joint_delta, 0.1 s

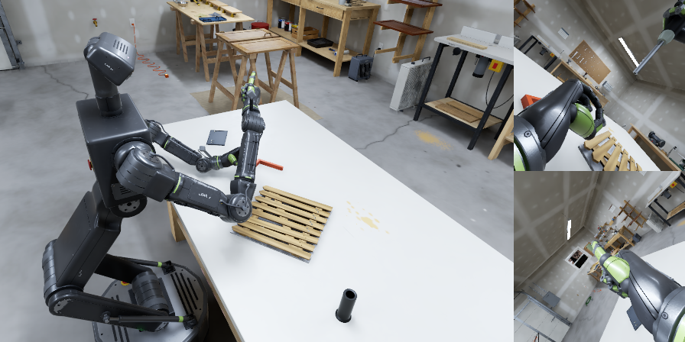R joints 51 13 -36 101 77 -33 65, 493 107 438, -26 96 11, 96 24 15, 0, tips 67 94 79, 22 35 66, 6 32 58, -12 29 54, -27 35 68. L joints 32 36 -71 87 70 41 50, 520 45 129, 35 -93 10, -86 -36 -37, 0, tips 18 -40 106, 19 -53 108, 6 -44 69, -10 -41 61, -21 -40 55. Torso joints 396. Base. Camera -54 -1002 942, 41 70 -59, 88 -48 4

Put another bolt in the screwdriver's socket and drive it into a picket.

R502501500500499498501501t498501500i500502496m500504498r500503497l500501497 L558524445473423479570500t500499499i500501499m500500500r500500500l500500500 B500500500
